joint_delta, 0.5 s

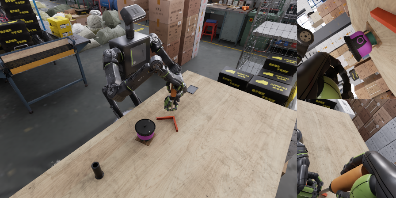R joints 70 34 -37 95 71 -92 4, 539 -146 303, 0 4 -100, 73 68 3, 28, tips 15 24 124, 24 67 125, 7 67 125, -10 43 56, -21 41 51. L joints 45 12 -55 76 -66 37 24, 539 -148 140, 70 -70 -14, 71 70 -2, 0, tips 18 -38 106, 20 -51 108, 7 -45 64, -10 -42 57, -22 -41 52. Torso joints 385. Base. Camera 950 -818 884, -52 57 -64, 74 67 -1

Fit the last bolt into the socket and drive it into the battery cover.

R497500499497498504496485t502521494i498489497m499491497r500500500l501499501 L500500500501500500500500t501497498i500503498m500500500r500500500l500500500 B500500500
